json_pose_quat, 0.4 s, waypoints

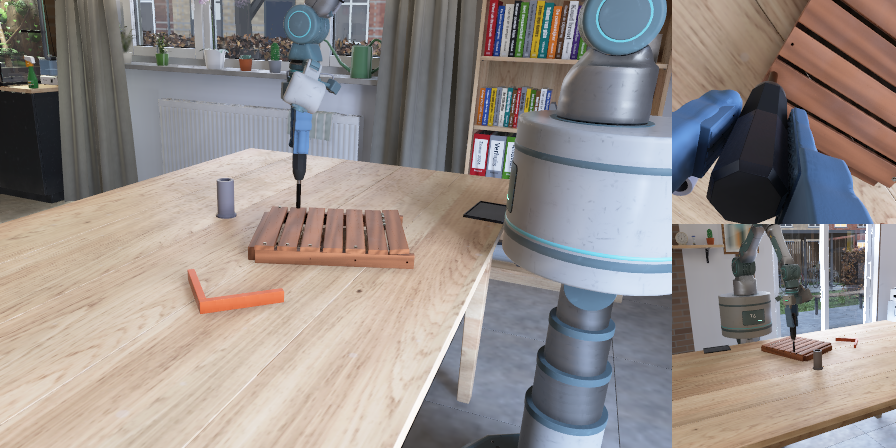R 606 54 176, 3 3 -100, -60 80 0, 29. Base. Camera 65 1122 405, 37 -87 -32, -92 -40 3
{"arm": {"position": [0.606, 0.054, 0.176], "rotation": [0.019, -0.318, 0.948, 0.008], "gripper": 0.029}, "base": [0.000, 0.000, 0.000]}

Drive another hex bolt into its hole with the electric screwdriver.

{"arm": {"position": [0.606, 0.054, 0.172], "rotation": [0.021, -0.316, 0.949, 0.007], "gripper": 0.000}}
